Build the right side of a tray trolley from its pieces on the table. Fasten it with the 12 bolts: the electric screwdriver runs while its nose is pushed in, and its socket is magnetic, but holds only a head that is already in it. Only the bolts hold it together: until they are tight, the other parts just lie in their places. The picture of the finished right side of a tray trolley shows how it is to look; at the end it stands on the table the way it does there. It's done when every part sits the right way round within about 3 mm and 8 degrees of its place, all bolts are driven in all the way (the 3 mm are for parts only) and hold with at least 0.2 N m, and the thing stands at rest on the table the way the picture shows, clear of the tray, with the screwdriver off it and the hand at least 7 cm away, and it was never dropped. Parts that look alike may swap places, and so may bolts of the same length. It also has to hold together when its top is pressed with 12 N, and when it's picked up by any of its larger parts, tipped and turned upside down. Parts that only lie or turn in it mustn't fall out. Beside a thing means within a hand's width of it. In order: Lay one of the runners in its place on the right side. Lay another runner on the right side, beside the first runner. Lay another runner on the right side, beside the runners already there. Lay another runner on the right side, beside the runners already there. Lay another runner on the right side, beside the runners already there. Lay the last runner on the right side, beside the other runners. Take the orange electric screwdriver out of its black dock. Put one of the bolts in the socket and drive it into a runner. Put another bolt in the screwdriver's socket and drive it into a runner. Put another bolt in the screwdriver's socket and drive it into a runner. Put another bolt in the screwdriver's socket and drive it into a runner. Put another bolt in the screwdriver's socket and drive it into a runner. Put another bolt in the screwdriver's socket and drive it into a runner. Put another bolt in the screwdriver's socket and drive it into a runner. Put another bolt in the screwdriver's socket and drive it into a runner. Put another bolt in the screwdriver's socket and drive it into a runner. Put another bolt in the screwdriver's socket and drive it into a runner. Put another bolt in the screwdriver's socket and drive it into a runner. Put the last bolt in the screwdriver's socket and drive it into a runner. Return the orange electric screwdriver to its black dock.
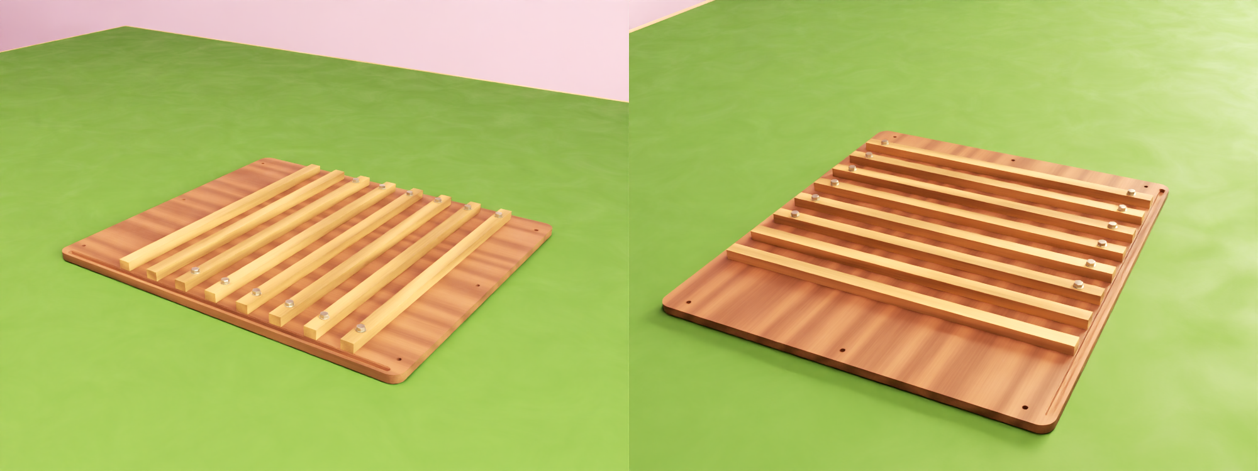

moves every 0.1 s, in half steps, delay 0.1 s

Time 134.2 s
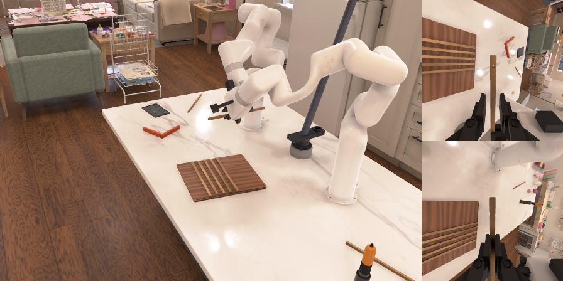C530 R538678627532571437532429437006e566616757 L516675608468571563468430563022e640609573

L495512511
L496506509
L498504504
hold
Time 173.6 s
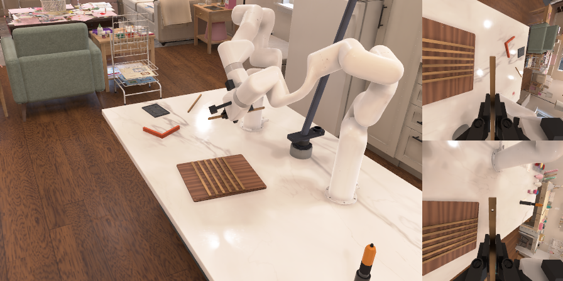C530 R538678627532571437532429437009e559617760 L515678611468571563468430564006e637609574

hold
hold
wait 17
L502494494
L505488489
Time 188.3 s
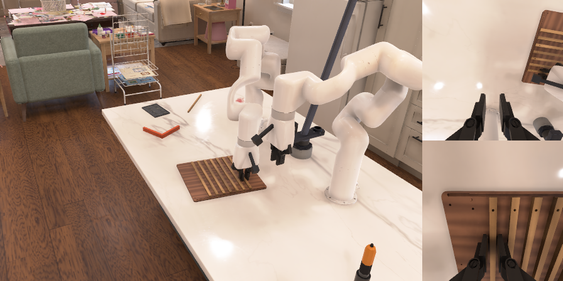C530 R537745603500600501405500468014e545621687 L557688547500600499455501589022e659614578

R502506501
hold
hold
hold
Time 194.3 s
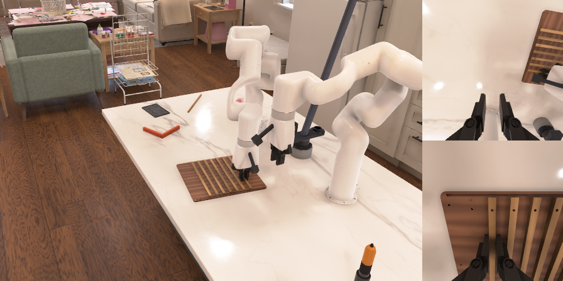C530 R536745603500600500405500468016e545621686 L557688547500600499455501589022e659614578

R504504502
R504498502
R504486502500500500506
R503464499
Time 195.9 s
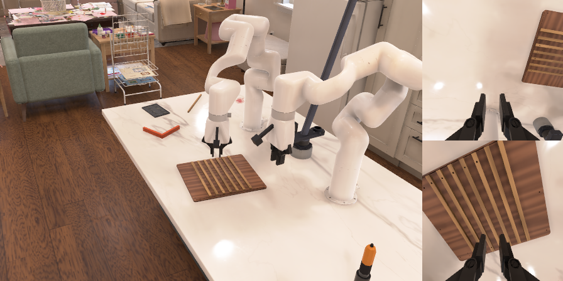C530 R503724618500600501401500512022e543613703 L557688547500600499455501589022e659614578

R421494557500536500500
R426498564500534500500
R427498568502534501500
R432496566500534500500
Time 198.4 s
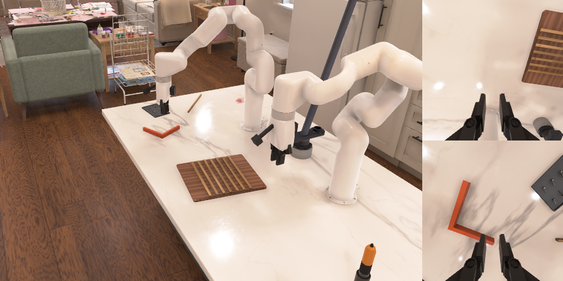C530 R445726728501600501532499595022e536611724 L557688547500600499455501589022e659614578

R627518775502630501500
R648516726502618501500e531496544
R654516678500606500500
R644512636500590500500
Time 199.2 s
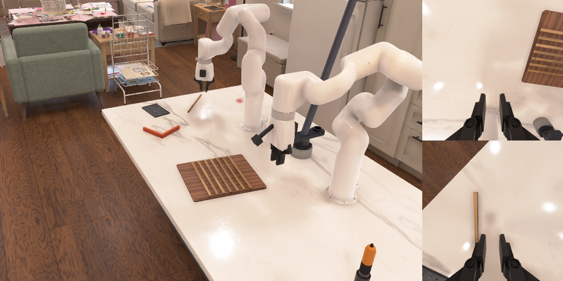C530 R495732808499600499597500475022e545610738 L557688547500600499455501589022e659614578

hold
hold
R500500500
hold
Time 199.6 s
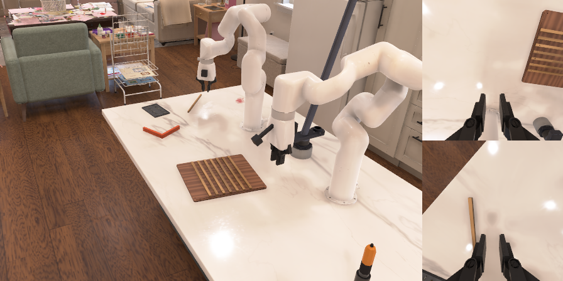C530 R495732808500600500597500475022e545610738 L557688547500600499455501589022e659614578

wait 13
R498500499
R491504500
R482512501
R471522502
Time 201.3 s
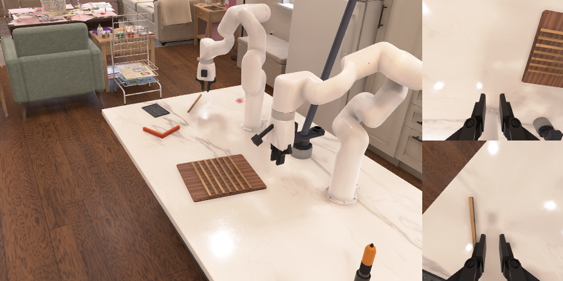C530 R494732808500600500597500475022e544610738 L557688547500600499455501589022e659614578

R461530505500502500500
R455534502e452516521
R461536500500502500500
R473530501
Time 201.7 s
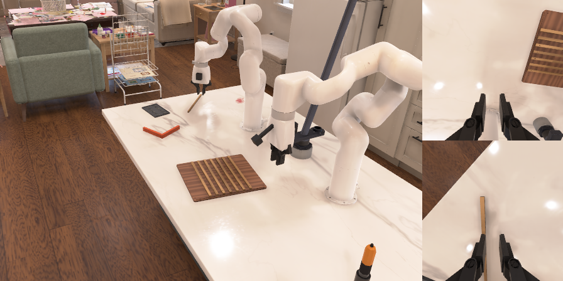C530 R487738809500600499597500475022e534613741 L557688547500600499455501589022e659614578

R484528502
R496524505
R500522500
R500516500
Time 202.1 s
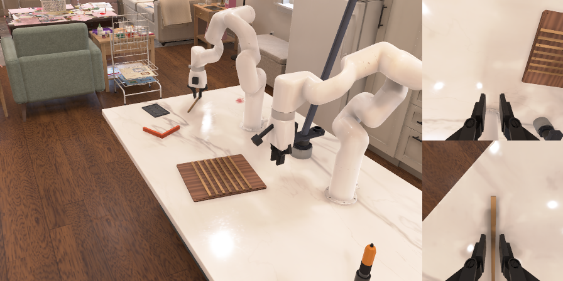C530 R483745809500600499597500474022e527616744 L557688547500600499455501589022e659614578

R500510500
hold
hold
R500500500500500500478
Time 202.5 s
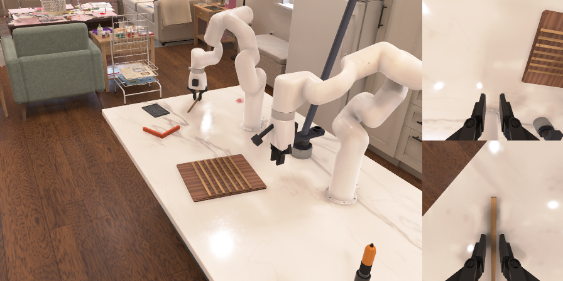C530 R483747809500600499597500474022e527617745 L557688547500600499455501589022e659614578

hold
hold
hold
R500500500
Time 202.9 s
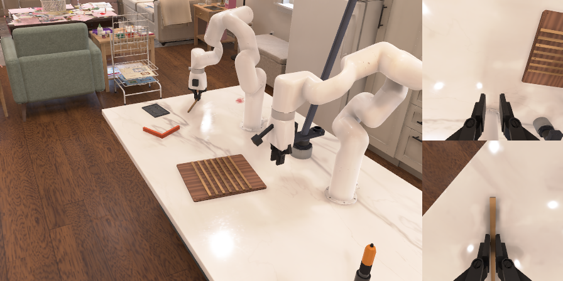C530 R483747809500600499597500474007e527617745 L557688547500600499455501589022e659614578

hold
hold
hold
hold
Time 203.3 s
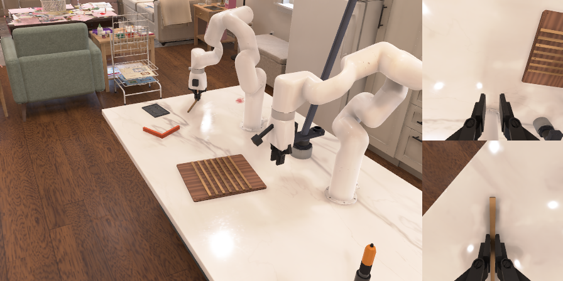C530 R483747809500600499597500474006e527617745 L557688547500600499455501589022e659614578

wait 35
R500498500 L499500502502500501500
R500492500 L493498506504500502500
R500484500 L484496513506500502500
R500472500 L470494524511502505500
R500458500 L457494534517500507500
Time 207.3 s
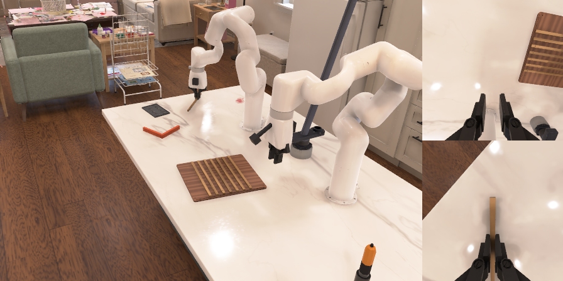C530 R483743809500600499597500474006e529616744 L554687550498600504455495589022e657613578

R498442499 L440488542523500512500
R501436492498502499500 L428484550527500514500
R502436479496504498500 L423484558529500515500
R507442464495504496500 L423484562530500515500
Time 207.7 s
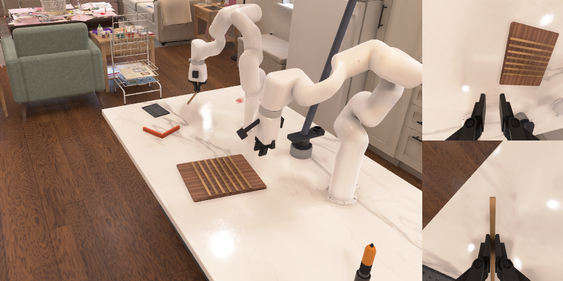C530 R483732808500600499596500473006e536613740 L541684559490598519456479587022e651611576

R510456441493506495500 L424482561531500518500
R516468424492510494500 L423480558531500518500
R520474408490512493500 L421480562531500518500
R520478404490512493500 L424482561530500515500
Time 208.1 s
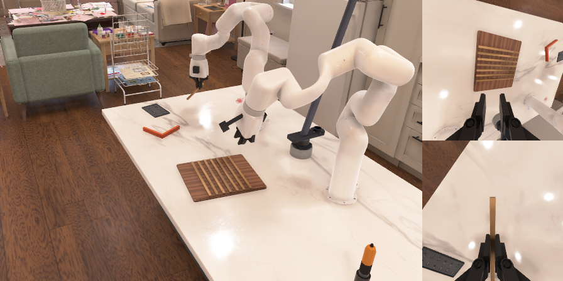C530 R486722792503600494594495466006e553609733 L523680574478588543461452579022e638609574

R519480401488512493500 L424484561530500515500
R517480401488512493500 L429492559529498515500
R518480399488512493500 L439502556523498512500
R520480398488512493500 L448510549518500510500
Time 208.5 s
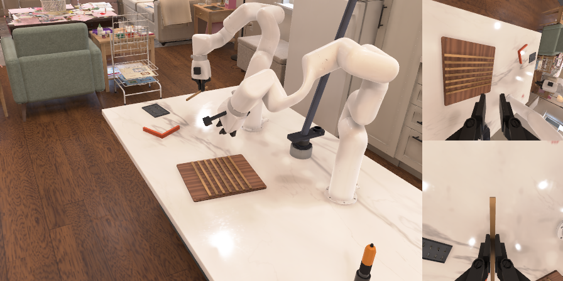C530 R490718773506599487591489459006e564609730 L509678585471577557465436568022e630609575

R520480400489512491500 L461516540512500507500
R520478400489512491500 L474518530
R519478397489512491500 L487516520503500503500
R518478392487512490500 L494510515
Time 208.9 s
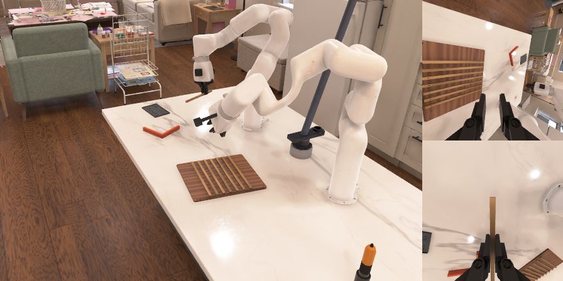C530 R495713749511597479585480451006e579612725 L502681593469571563468430564022e621609577

R518480394487512490500 L498506504
R518482394489512491500
R519482397489512491500
R519480401489512491500
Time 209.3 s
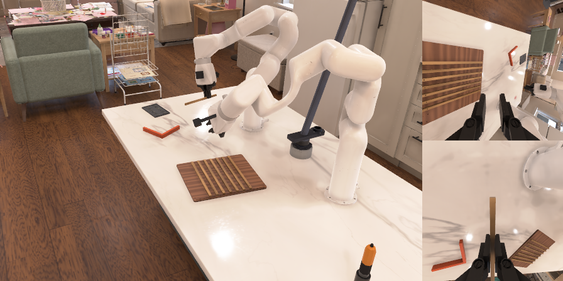C530 R499709727515594471578471445006e588616724 L502682594468571563469429564022e621609577

R516478398489512491500
R514476393490512489500
R516476392490512489500
R519476397489512491500
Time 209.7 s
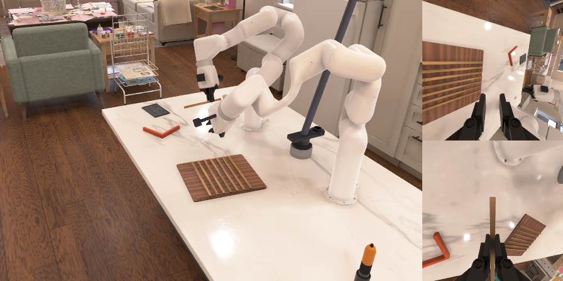C530 R502705707519592464572463441006e592618724 L502682594468571563469429564022e621609577

R520478398487512490500
R521478396488512488500
R521476396490512489500
R520474398490512489500
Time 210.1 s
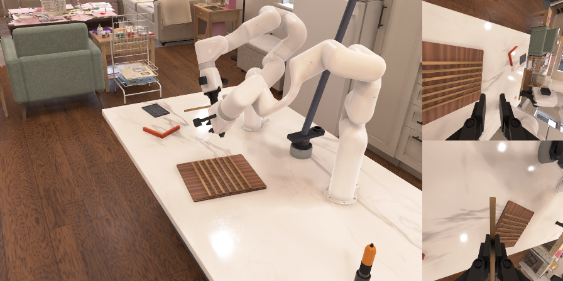C530 R506700686522587457563453438006e595620727 L502682594468571563468429564022e621609577

R519476397490510489500
R516478398490510489500
R515478395490512487500
R517480396490512487500
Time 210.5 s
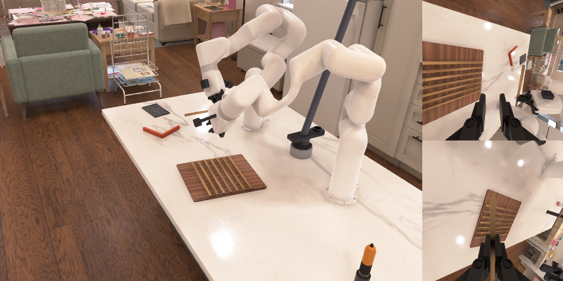C530 R511695662526582449552444436006e591618729 L502682594468571563468430564022e621609577

R517478396490510487500
R519476395490510487500
R519478397490510487500
R520482398490512489500
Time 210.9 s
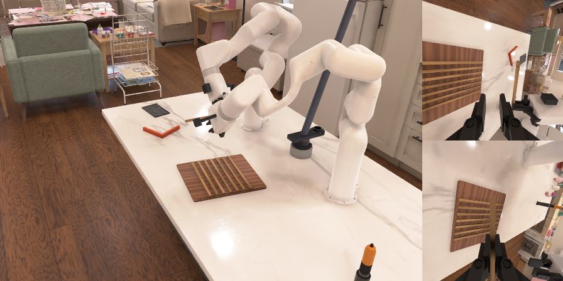C530 R514691643530577444543437436006e586615728 L502682594468571563469430564022e621609577

R519488406491510490500
R519496417493508491500
R518504429494506493500
R515508445495504496500
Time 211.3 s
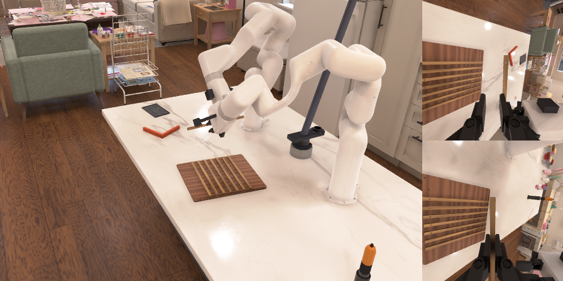C530 R519689623532572438534430437006e576611725 L502682594468571563469430564022e621609577

R509510465
R506510481498502499500
R504506491
hold
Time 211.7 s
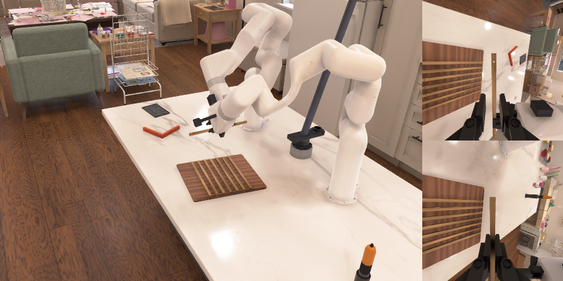C530 R521691618532571437532429437006e573611724 L502682594468571563469429564022e621609577

hold
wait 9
L499502502
L498506506
L494516513
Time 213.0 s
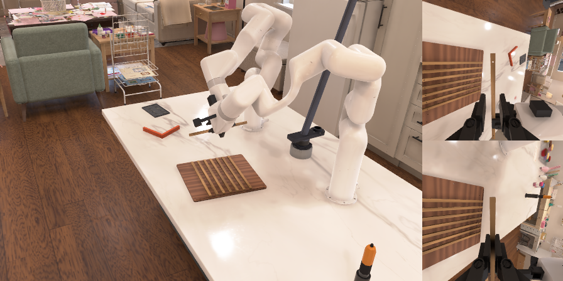C530 R521691617532571437532429437006e573611724 L501683594468571563469429564022e621609577

L493524521
L490528524
L490526524
L490522522
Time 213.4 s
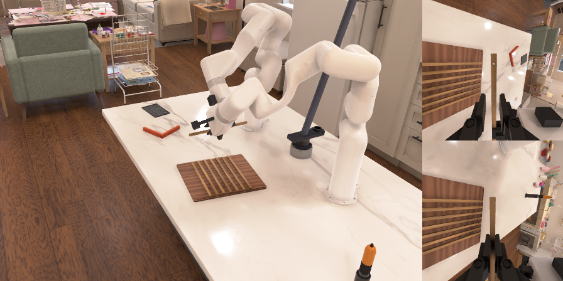C530 R521691617532571437532429437006e573611724 L500688598468571563468430563022e618610578

L492516518
L493512510
L494506504
L497502503
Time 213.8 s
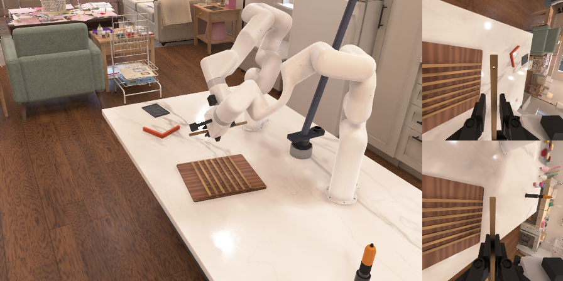C530 R521691617532571437532429437006e573611724 L498691601468571563468429564022e616610579

hold
hold
L500500500500500500478
L500500500
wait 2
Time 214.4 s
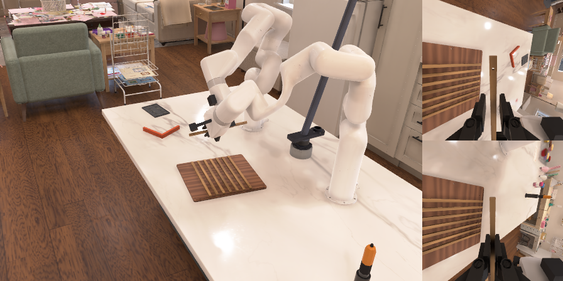C530 R521691617532571437532429437006e573611724 L498691602468571563469429564022e615610579

hold
hold
hold
hold
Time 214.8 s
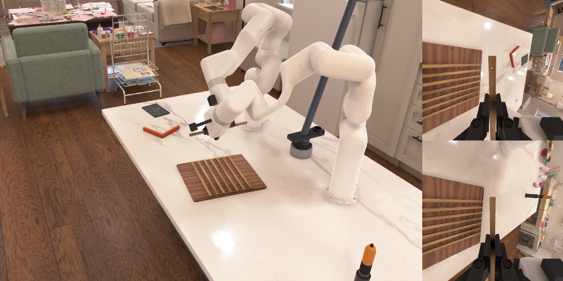C530 R521691617532571437532429437006e573611724 L498691602468571563468429563009e615610579

hold
L501500498500500500500
hold
hold
L500500500
hold
R497498501500502500516
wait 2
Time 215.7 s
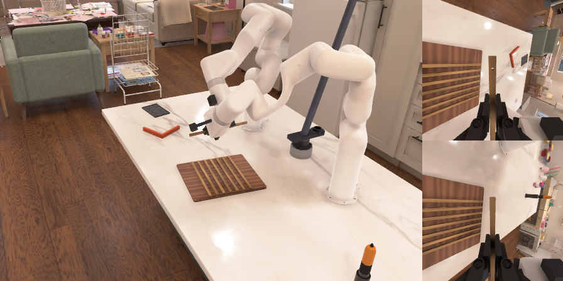C530 R521691617532571437532429437006e573611724 L498691602468571563468429563009e615610579

R499500502
hold
hold
hold
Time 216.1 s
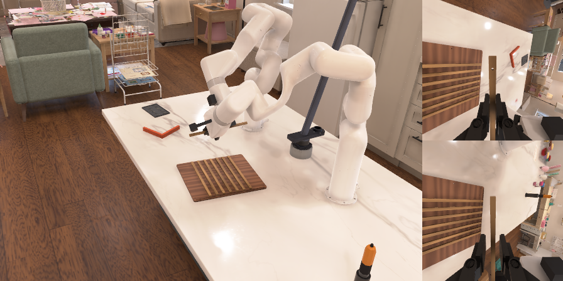C530 R520691618532571437532429437022e573611724 L498691602468571563468429563009e615610579

hold
L500500500
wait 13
R497494503
R493488510
R487476520
R483466534500498500489
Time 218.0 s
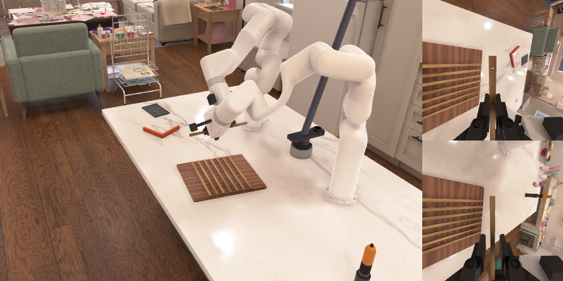C530 R520690618532571437532429437022e574611724 L498691602468571563468429563009e615610579

R470460548501498503500
R461462559503500503500
R452474571505500504500 L502502501498498499500
R449490578507498505500 L504502502499498497500
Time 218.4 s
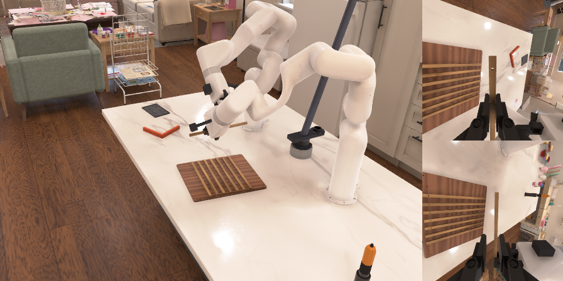C530 R514682628530572437533430436016e579612727 L498691602468571563468429563009e615610579

R442506584508498508500 L510506502499494493500
R441520586510498511500 L514512502497490488500
R441528586510498511500 L523518503496484483500
R442530584510498511500 L531524505494480478500
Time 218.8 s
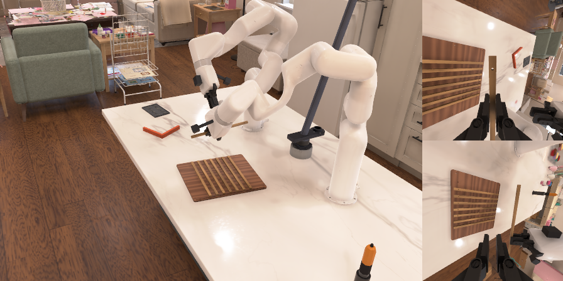C530 R502683645526576441538436433011e580613726 L500692602469573561462432562009e617610579

R442532584510498511500 L533526504493476475500
R443532582512498512500 L533528504493476475500
R440532583512498512500 L534528502493476475500
R438530582510498511500 L536528503491474474500
